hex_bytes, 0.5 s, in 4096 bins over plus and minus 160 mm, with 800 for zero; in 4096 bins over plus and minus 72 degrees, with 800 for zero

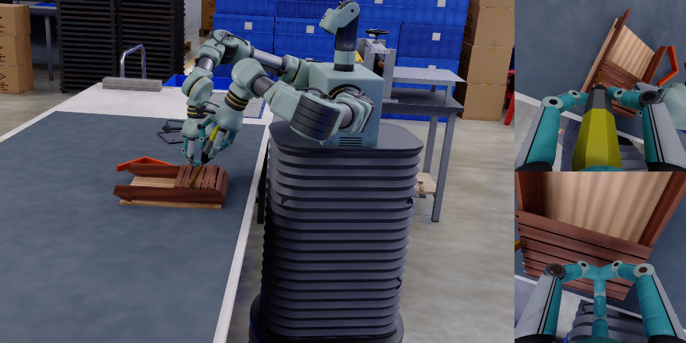R -157 578 1679, 0 99 -10, 26 10 96, 0, tips 0 -7 132, 5 3 132, -6 3 131. L -108 478 1527, -43 89 14, -77 -44 46, 26, tips 0 20 144, 11 -19 143, -22 0 143. Base. Camera 652, 2 33 94, 100 -5 0

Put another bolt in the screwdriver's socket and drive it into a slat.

800800800800800800FFF8008008008008008008008008007F08197897CE8067FDEA980081080A7F67F1802800800800800800800
